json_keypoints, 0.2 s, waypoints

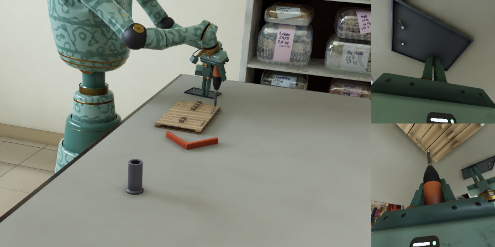R 550 -4 155, 23 39 -89, -87 50 -1, 37. L 453 207 18, -4 -15 -99, 100 -2 -3, 6. Base. Camera 902 -1881 643, -23 91 -34, 96 27 6
{"right": {"points": [522.5, -51.5, 261.4, 575.0, -18.5, 154.7, 525.5, 9.7, 154.4]}, "left": {"points": [457.3, 224.8, 136.4, 465.9, 206.4, 17.4, 439.8, 207.0, 18.3]}, "base": [0.0, 0.0, 0.000]}

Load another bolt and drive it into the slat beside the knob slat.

{"right": {"points": [522.3, -51.6, 262.5, 558.8, -9.5, 155.7, 541.2, 0.4, 155.5]}, "left": {"points": [455.9, 221.0, 139.1, 465.7, 209.2, 19.4, 440.0, 209.8, 20.0]}}
